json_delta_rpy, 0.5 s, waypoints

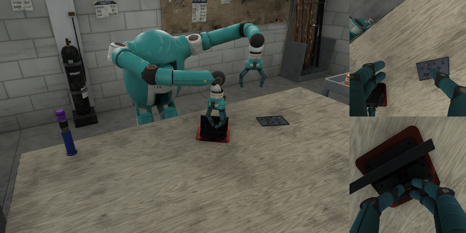R 553 102 63, 4 -1 -100, 87 49 3, 9, tips 0 -14 146, 12 15 147, -12 10 145. L 441 400 182, 0 0 -100, 58 81 0, 84, tips 0 51 145, 12 -50 147, -12 -50 147. Base. Camera 1417 -486 664, -81 35 -47, 41 91 -3

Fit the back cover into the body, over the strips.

{"right": {"position": {"x": -1.3, "y": 0.6, "z": -1.1}, "rotation": {"roll": 0.0, "pitch": 0.0, "yaw": 0.5}, "grip": 0.00, "thumb": {"thumb_x": 0.0, "thumb_y": 3.3, "thumb_z": -1.5}, "index": {"index_x": 0.0, "index_y": -6.5, "index_z": -2.2}, "middle": {"middle_x": 0.0, "middle_y": -0.3, "middle_z": -0.1}}, "left": {"position": {"x": 0.0, "y": 0.0, "z": 0.3}, "thumb": {"thumb_x": 0.0, "thumb_y": 0.1, "thumb_z": 0.0}, "index": {"index_x": 0.0, "index_y": -0.4, "index_z": 0.0}, "middle": {"middle_x": 0.0, "middle_y": -0.1, "middle_z": 0.1}}}
